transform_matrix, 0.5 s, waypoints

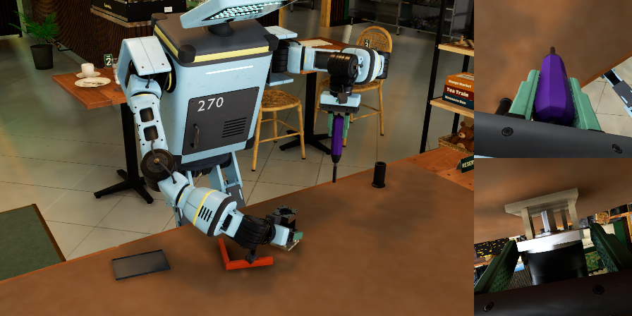R 482 -17 44, -37 82 -44, -91 -41 0, 84. L 427 210 286, 2 -2 -100, -78 -62 0, 32. Camera 1559 -826 870, -78 47 -40, 52 86 -1
right matrix: 0.178 -0.912 -0.369 0.482 -0.397 -0.409 0.821 -0.017 -0.900 0.000 -0.435 0.044; gripper: 0.084
left matrix: 0.623 -0.782 0.019 0.427 -0.782 -0.624 -0.019 0.210 0.027 -0.003 -1.000 0.286; gripper: 0.032

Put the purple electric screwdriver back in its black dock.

right matrix: 0.178 -0.912 -0.369 0.496 -0.398 -0.410 0.821 -0.050 -0.900 0.001 -0.436 0.061
left matrix: 0.485 -0.875 0.011 0.398 -0.874 -0.485 -0.025 0.329 0.027 0.003 -1.000 0.279; gripper: 0.026
